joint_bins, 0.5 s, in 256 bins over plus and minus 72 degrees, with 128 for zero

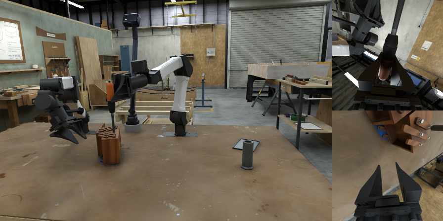R joints 18 52 36 75 63 20, 499 -57 116, 10 51 -85, -6 86 51, 40. L joints 31 -13 122 -13 90 1, 445 64 267, 85 -52 -11, 52 85 -2, 29. Camera 1331 450 419, -96 -17 -21, -17 99 -3

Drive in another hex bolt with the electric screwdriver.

128 128 128 128 128 128 137 128 128 128 128 127 129 66
